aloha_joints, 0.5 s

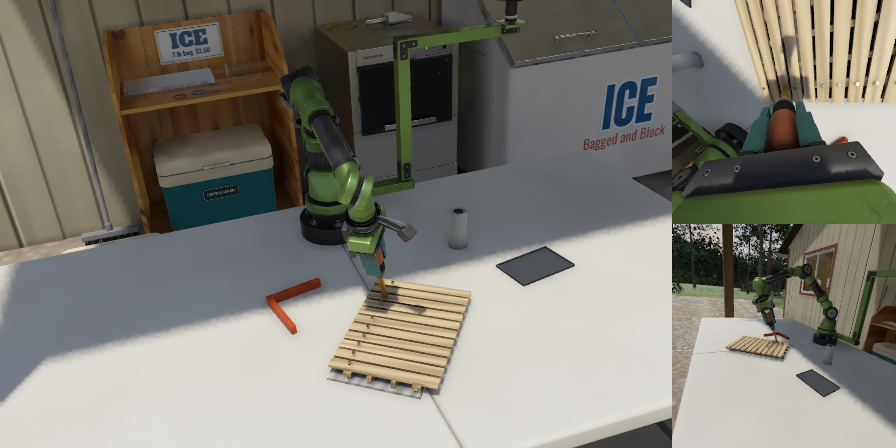R joints 28 37 31 83 -35 100 97, 413 -17 908, -31 23 -92, 74 -56 -38, 33. Camera 1477 -346 1622, -85 20 -49, 27 96 -8
[0.492, 0.637, 0.533, 1.441, -0.619, 1.752, 1.697, 0.35]

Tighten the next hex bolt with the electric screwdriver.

[0.493, 0.547, 0.533, 1.511, -0.587, 1.670, 1.748, 0.00]
